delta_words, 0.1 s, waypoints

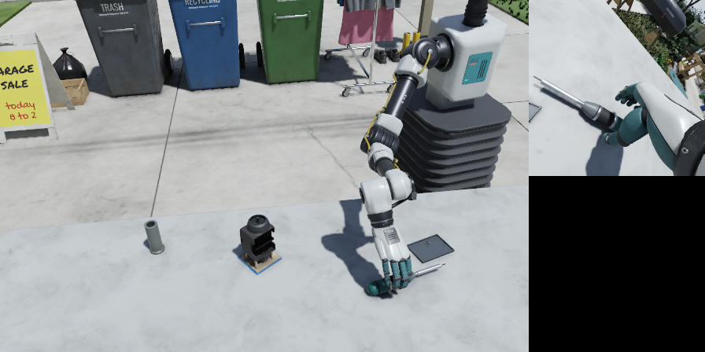R 294 930 840, 0 100 0, 33 0 -95, 74, tips 15 4 124, 21 92 126, 4 94 125, -12 95 122, -27 87 110. Base. Camera 1750, -3 58 81, 100 6 0

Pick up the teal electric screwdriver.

R down 14 tipaway 0 close 12t500505500i500493500m500491500r500492500l500499499 B501500499
